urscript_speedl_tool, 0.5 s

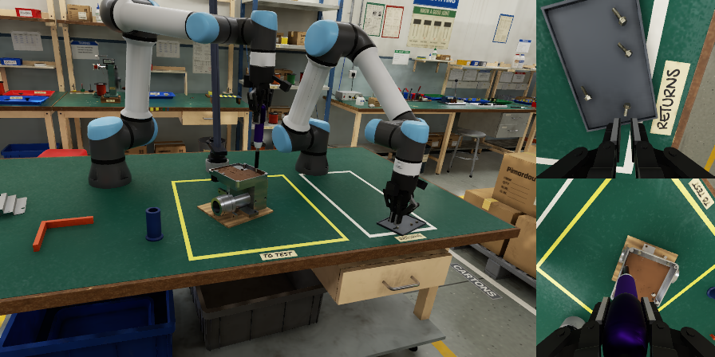R -11 227 1128, 1 100 1, -44 1 -90, 34. L 436 494 1012, 0 100 0, 45 0 -89, 11. Camera 544, 2 36 93, 100 -7 0

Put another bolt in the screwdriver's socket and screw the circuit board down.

speedl(in_tool([0.000, 0.001, 0.003, 0.00, 0.00, 0.00]), a=5) # right
rq_move(184) # right
speedl(in_tool([0.000, 0.000, 0.000, 0.00, 0.00, 0.00]), a=5) # left
rq_move(222) # left
